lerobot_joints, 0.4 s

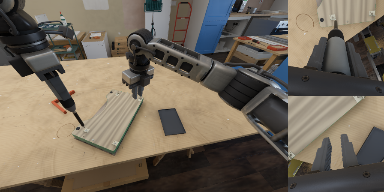R joints 81 3 -72 76 -104 99 23, 470 57 155, 5 8 -100, 72 -69 -2, 18. L joints 120 64 -96 121 -68 101 21, 346 253 259, 1 -1 -100, -60 -80 0, 32. Torso joints 340. Base. Head 4 42. Camera 123 6 460, 74 5 -67, 7 -100 0
{"right_j1.pos": 81.3, "right_j2.pos": 2.6, "right_j3.pos": -72.0, "right_j4.pos": 75.6, "right_j5.pos": -104.2, "right_j6.pos": 98.8, "right_j7.pos": 23.5, "right_grip.pos": 16, "left_j1.pos": 119.6, "left_j2.pos": 64.5, "left_j3.pos": -95.9, "left_j4.pos": 120.8, "left_j5.pos": -68.3, "left_j6.pos": 100.6, "left_j7.pos": 21.0, "left_grip.pos": 29, "t1.pos": 340.2, "forward.pos": 0.0, "left.pos": 0.0, "turn_left.pos": 0.0, "pan.pos": 4.0, "tilt.pos": 41.9}

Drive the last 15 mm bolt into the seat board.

{"right_j1.pos": 83.5, "right_j2.pos": -1.5, "right_j3.pos": -73.2, "right_j4.pos": 68.4, "right_j5.pos": -102.7, "right_j6.pos": 103.1, "right_j7.pos": 22.6, "right_grip.pos": 12, "left_j1.pos": 117.6, "left_j2.pos": 70.0, "left_j3.pos": -97.4, "left_j4.pos": 124.6, "left_j5.pos": -71.5, "left_j6.pos": 99.4, "left_j7.pos": 25.3, "left_grip.pos": 0, "t1.pos": 340.4, "forward.pos": 0.0, "left.pos": 0.0, "turn_left.pos": 0.0, "pan.pos": 3.8, "tilt.pos": 42.0}
